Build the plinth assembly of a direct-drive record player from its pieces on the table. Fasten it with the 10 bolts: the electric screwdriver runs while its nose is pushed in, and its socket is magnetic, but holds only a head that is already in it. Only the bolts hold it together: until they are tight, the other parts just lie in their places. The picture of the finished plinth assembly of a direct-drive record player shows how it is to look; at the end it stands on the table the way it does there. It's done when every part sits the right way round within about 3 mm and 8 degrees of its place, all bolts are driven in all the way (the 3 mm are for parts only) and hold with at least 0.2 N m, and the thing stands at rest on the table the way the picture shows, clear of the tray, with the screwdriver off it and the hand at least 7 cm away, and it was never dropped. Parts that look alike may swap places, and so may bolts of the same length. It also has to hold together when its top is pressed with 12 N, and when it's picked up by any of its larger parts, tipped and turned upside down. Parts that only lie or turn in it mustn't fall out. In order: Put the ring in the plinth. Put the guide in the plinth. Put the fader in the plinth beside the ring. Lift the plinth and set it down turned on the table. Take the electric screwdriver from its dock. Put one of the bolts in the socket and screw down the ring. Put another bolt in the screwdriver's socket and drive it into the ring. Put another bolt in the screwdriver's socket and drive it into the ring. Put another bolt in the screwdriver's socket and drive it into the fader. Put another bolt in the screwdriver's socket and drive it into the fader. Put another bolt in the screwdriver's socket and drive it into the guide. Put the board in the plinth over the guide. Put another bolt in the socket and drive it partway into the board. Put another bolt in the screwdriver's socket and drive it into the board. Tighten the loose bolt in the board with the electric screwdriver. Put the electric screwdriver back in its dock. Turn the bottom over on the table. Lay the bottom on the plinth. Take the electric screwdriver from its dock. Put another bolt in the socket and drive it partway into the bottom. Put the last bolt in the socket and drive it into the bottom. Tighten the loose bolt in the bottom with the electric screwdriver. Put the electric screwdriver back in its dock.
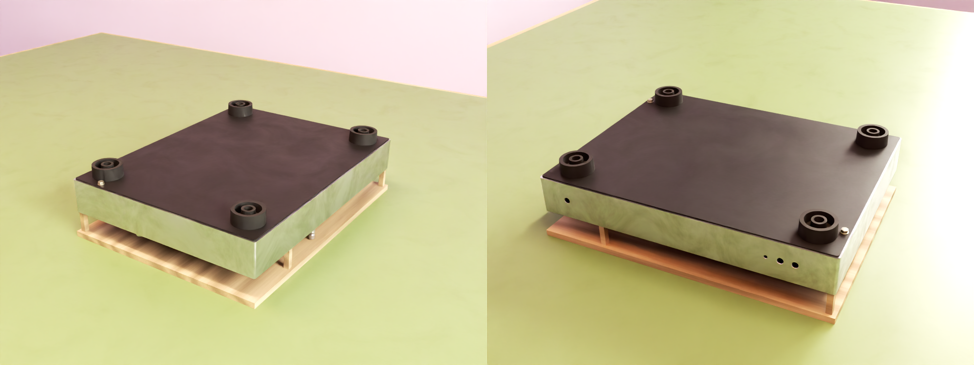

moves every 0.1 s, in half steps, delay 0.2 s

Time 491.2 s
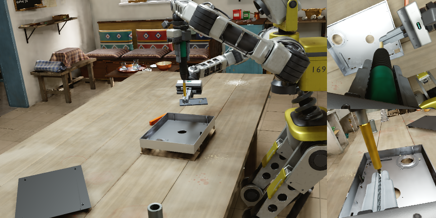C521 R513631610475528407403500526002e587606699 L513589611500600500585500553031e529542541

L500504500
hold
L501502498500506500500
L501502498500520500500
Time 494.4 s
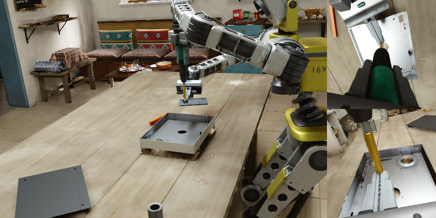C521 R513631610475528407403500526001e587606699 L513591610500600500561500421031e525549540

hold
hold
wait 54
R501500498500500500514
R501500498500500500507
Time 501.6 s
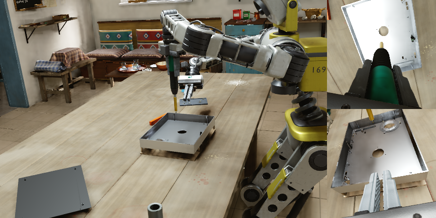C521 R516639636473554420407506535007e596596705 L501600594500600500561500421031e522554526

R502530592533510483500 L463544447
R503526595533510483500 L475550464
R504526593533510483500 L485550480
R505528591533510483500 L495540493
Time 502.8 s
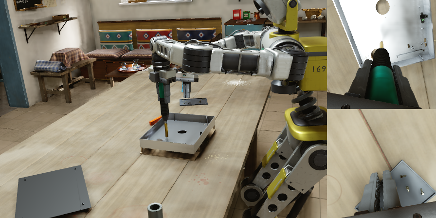C521 R520657701495599488422504563007e593589705 L491620580500600500561500421031e519565514

R504520562523506489500
R501518529512504494500
R503516508
hold
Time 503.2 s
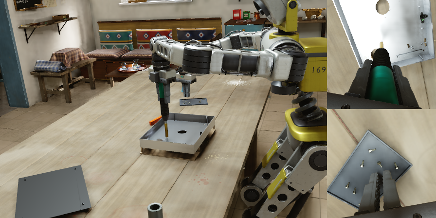C521 R521661713503600503425500567007e589589704 L491620580500600500561500421031e519566514

hold
hold
hold
hold
hold
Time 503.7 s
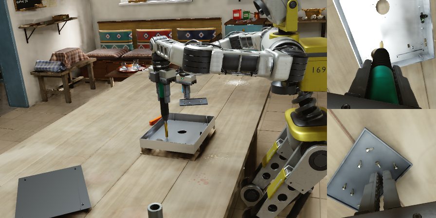C521 R521662714503600504426500567007e588590704 L491619580500600500561500421031e519566514

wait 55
R500504500500498500500
R499510497500494500500 L500500500
R499512497500492500500
R497512496500492500500 L500502500
R498512499
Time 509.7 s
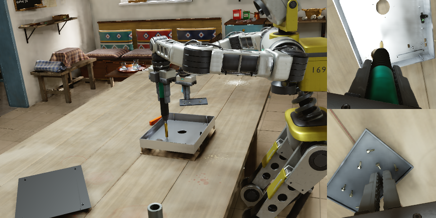C521 R521664713503600504423500564007e588590704 L491620580500600500561500421031e519566514

R500510500 L500502500
R500508500
R500508500 L500500500
R500506500
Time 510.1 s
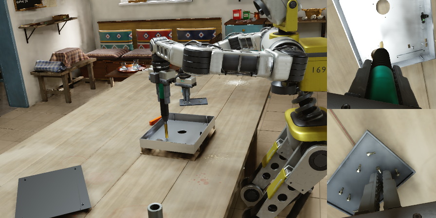C521 R520666713503600504422500562007e587591704 L491620580500600500561500421031e519566514

R500504500 L499498497
R500504500500498500493 L501498498
L503498499
R501500498500500500500 L502498501
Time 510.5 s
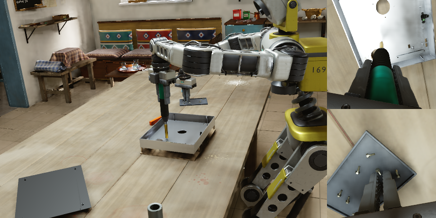C521 R520667713503600504422500562007e587591703 L491621580500600500561500421031e519566513

L499498502
L499500502498500499500
L500500500
L501500498
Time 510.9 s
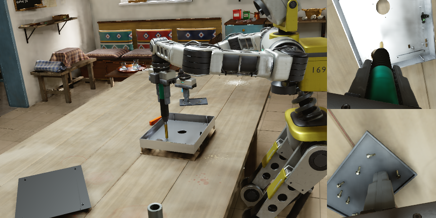C521 R520668713503600504422500562000e587591703 L491621580500600500561500421031e519566514

hold
L501500498
hold
hold
hold
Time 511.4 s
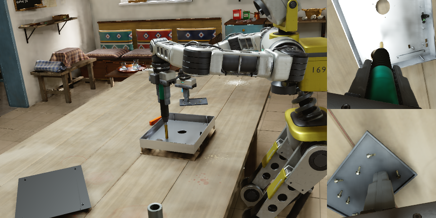C521 R520668713503600504422500562000e587591703 L491621580500600500561500421031e519567513

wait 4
R500500500500500500514
R500500500500500500510
hold
hold
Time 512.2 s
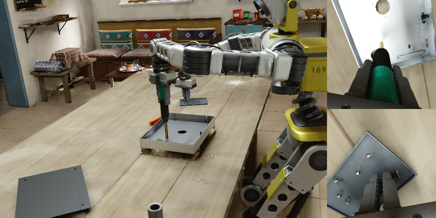C521 R520668713503600504422500562014e587591703 L491621580500600500561500421031e519567513

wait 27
L500500500
hold
L501500498
L501500498
hold
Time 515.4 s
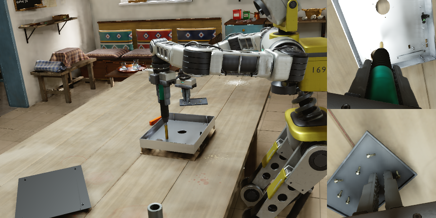C521 R520668713503600504422500562010e587591703 L491622580500600500561500421031e519567513

hold
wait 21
R500486500 L500504500
R500470500500500500503 L500506500
R501466503500500500503 L500510500
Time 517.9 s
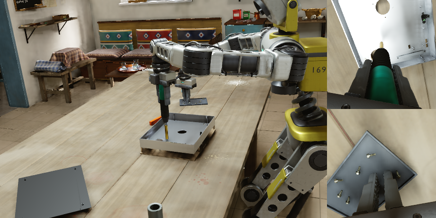C521 R520668713503600504422500562010e587592703 L491622580500600500561500421031e519567513

R505476504500500500496 L500510500
R503490504
R499504502 L500508500
hold
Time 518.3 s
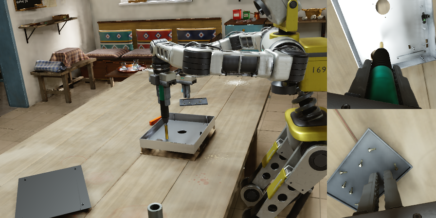C521 R521661714503600504422500562008e589589704 L491622580500600500561500421031e519567514

hold
hold
L500508500
hold
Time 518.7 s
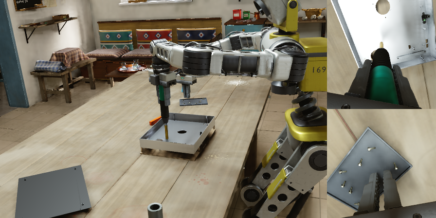C521 R521662714503600504422500562008e589590704 L491622580500600500561500421031e519567514

hold
L500508500
hold
L501510498
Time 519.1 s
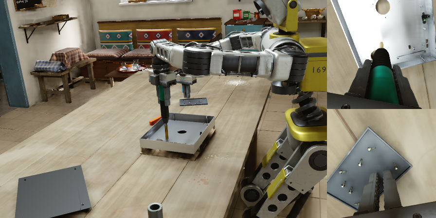C521 R521662714503600504422500562008e588590704 L491622580500600500561500421031e519567514

hold
hold
hold
hold
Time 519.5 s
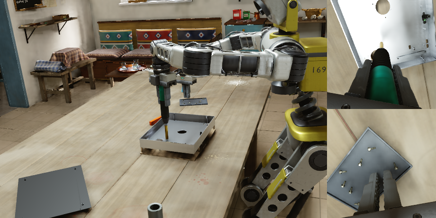C521 R521662714503600504422500562008e588590704 L491623580500600500561500421031e519567514

L500510500
hold
hold
hold
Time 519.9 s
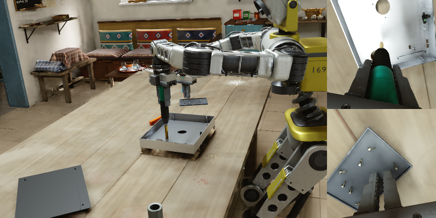C521 R521662714503600504422500562008e588590704 L491623580500600500561500421031e519567514

hold
hold
hold
hold
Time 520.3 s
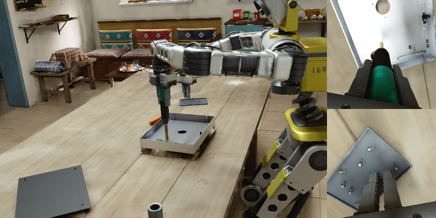C521 R521662714503600504422500562008e588590704 L491623580500600500561500421031e519567514

hold
hold
hold
hold
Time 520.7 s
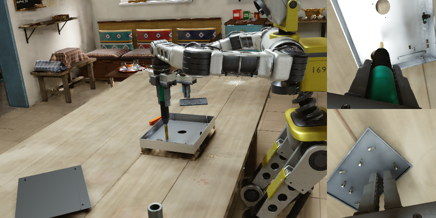C521 R521662714503600504422500562008e588590704 L491623580500600500561500421031e519567514

hold
hold
hold
hold
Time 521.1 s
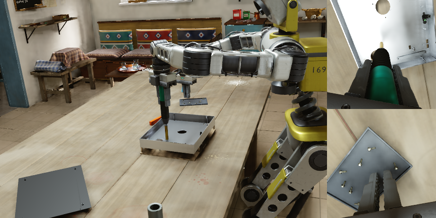C521 R521662714503600504422500562008e588590704 L491623580500600500561500421031e519567514

hold
hold
hold
hold
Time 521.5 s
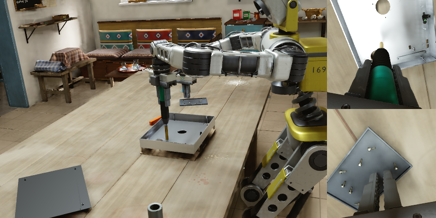C521 R521662714503600504422500562008e588590704 L491623580500600500561500421031e519568514

hold
hold
hold
hold
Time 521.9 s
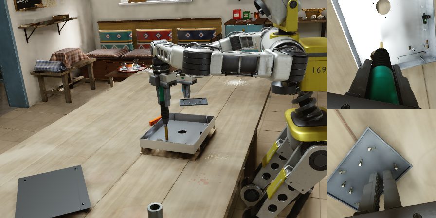C521 R521662714503600504422500562008e588590704 L491623580500600500561500421031e519568514

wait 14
L499502497498496499500
L499498497498492499500
L499494497
L501488498
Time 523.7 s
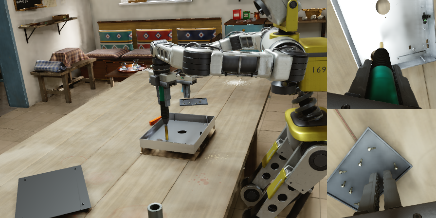C521 R521662714503600504422500562008e589590704 L491623580500600500563500422031e519567514

R500500500 L500480500
L500476500
L501484503
hold
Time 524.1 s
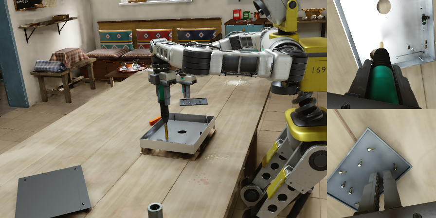C521 R521662714503600504422500562008e588590704 L491620580501600499564499423031e519566514

L500498500502500501500
hold
L500498500
hold
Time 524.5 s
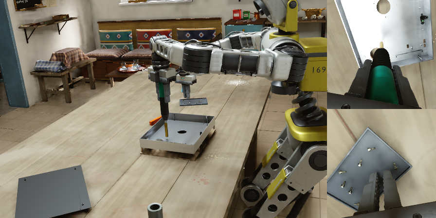C521 R521662714503600504422500562008e588590704 L491619580500600500564500423031e519566514

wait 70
R503500499502496501500 L502488501
R504498497503488499500 L502472501e504480502
R507498495504480500500 L505452507
R510498494506470501500 L511438514
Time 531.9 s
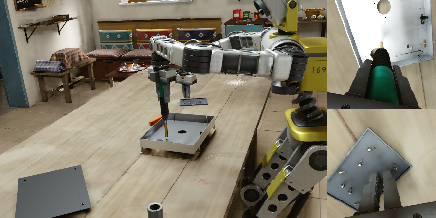C521 R521662714503600505420499560008e589589704 L491618580500600500564500423031e520564514

R512498493507464499500 L522430524
R511496490505464498500 L532428535
R511496490507464499500 L542430542
R511496490507462499500 L544434543
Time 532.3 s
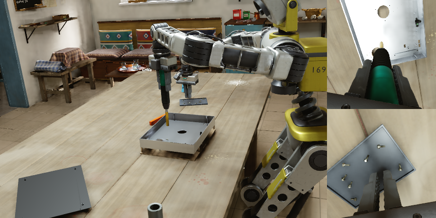C521 R523662712502600509410498543008e591589705 L494606583500600500564500423031e520559517

R510496489507462499500 L544434543
R510498489507464499500 L543436545
R510498489506464501500 L540440541
R510498489506462501500 L535450534
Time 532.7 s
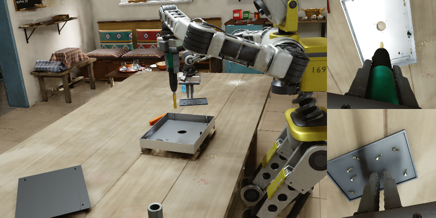C521 R525661710499599515401497513008e596588706 L504590593500600500564500423031e523549527

R510496489507462499500 L524462523
R508496488507464499500 L514476513
R510496489507464499500 L508488506
R510496489505462498500
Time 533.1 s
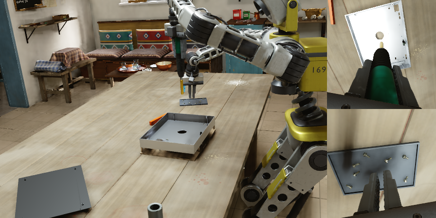C521 R527660708494598519401497488008e599587707 L510581600500600500564500423031e525545532

R510496489507464499500
R508498488506466501500
R506506492504474500500
R504514497503488499500
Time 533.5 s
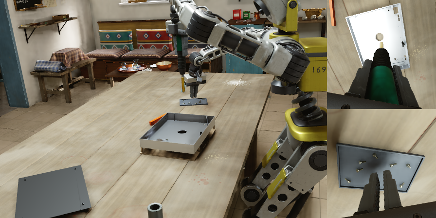C521 R529659705488597522409499458008e603586708 L511580600500600500564500423031e526545533

R499514497500496500500
hold
R500502500
hold
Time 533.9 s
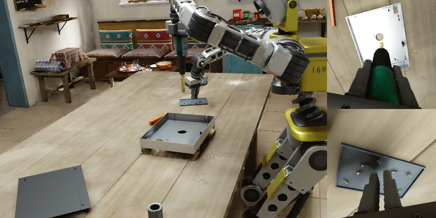C521 R529662704486597522414500449008e603586708 L511580600500600500564500423031e526545533

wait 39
R503506499
R504512497
R503514495500502500500
R502512496
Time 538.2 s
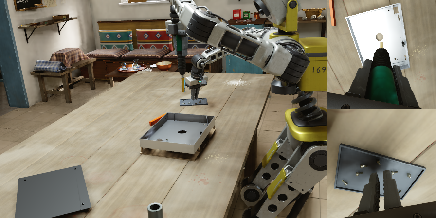C521 R530663704487597522414500450008e603586708 L511580600500600500564500423031e526545533

R503510499
R502510501
R500508500
R500506500
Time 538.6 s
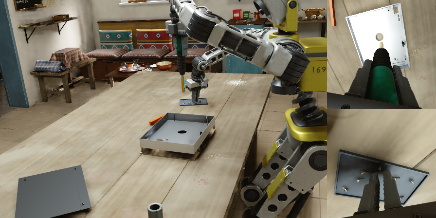C521 R530665703487597522413499450008e603587708 L511580600500600500564500423031e526545533

R500506500
R500506500
hold
hold
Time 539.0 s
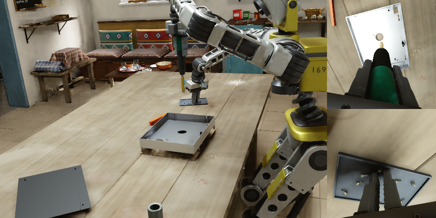C521 R530667704487597522413500450008e602587708 L511580600500600500564500423031e526545533

R500500500500500500492
hold
hold
hold
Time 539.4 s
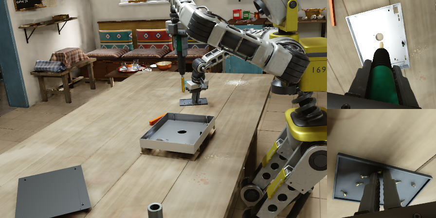C521 R530667704487597522413500450001e602588707 L511580600500600500564500423031e526545533

hold
hold
hold
hold
hold
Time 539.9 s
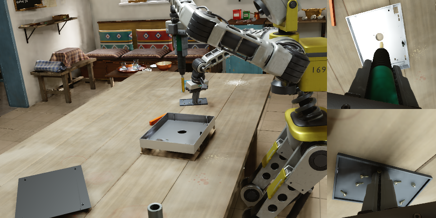C521 R530667704487597522413500450002e602588707 L511580600500600500564500423031e526545533

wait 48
R500494500
R499478497
R496466485494502499500
R494466457483506498500e493488501
R491472431473510496500 Le501494498
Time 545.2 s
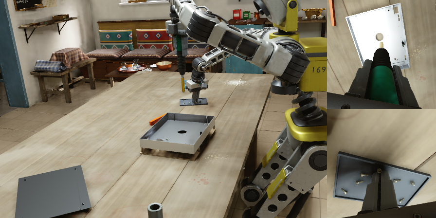C521 R530664703487597522413499451002e603587708 L511580600500600500564500423031e526545533

R486474418467512495500
R486476413462512495500
R485476415463512493500
R485474415463512493500 L500498500
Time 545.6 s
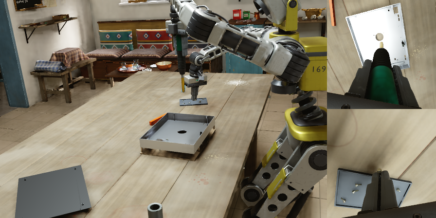C521 R527658688490599502409492458002e599585707 L511580600500600500564500423031e526544533

R485474415466512492500
R486474413466512492500
R488474414465510490500
R487474416465510490500
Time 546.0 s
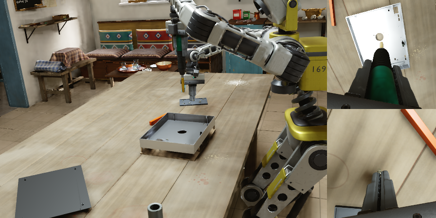C521 R524652669494597477406487470002e593586706 L511580600500600500564500423031e526544533

R486474418465512490500
R486472418466512488500
R486472418464510487500
R484470419464508487500
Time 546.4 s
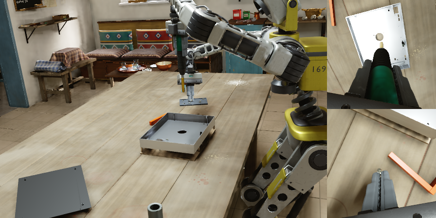C521 R522647653498589455403488480002e589588704 L511580600500600500564500423031e526544533

R484470417467508486500
R487472416468508484500
R486472418468508484500
R485474422468508484500
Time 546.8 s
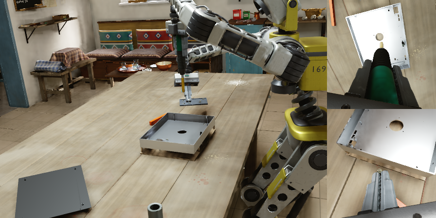C521 R518641635503575434401494489002e582592701 L511580600500600500564500423031e526544533

R484474423468506484500
R486476433471506486500e473518478
R490482455482504491500
R496488476491502496500
